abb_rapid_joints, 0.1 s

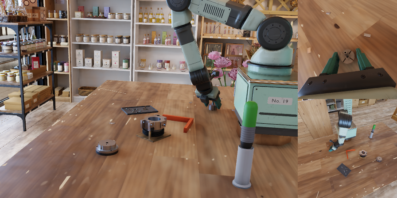R joints 14 65 -14 135 -106 33 32, 165 -298 32, -36 -61 -71, -86 50 0, 52. Camera 312 1167 430, 10 -96 -26, -99 -11 3
MoveAbsJ [13.5,65.4,-14.0,134.6,-106.5,33.1,31.7], vmax, fine, tool0;
g_MoveTo 52.0;

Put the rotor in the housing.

MoveAbsJ [13.7,66.3,-13.7,133.8,-106.6,33.2,32.1], vmax, fine, tool0;
